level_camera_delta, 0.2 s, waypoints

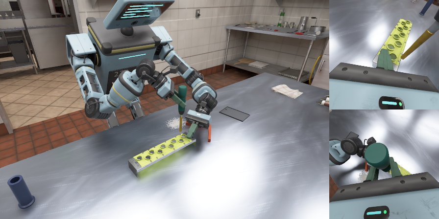R 77 388 741, 73 69 -4, -6 0 -100, 29. L 112 542 712, -49 45 -74, -83 1 55, 0. Base. Camera 601, 0 49 87, 100 0 0

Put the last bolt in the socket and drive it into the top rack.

R500482500500500500471 L501502503502500499501 B500500500
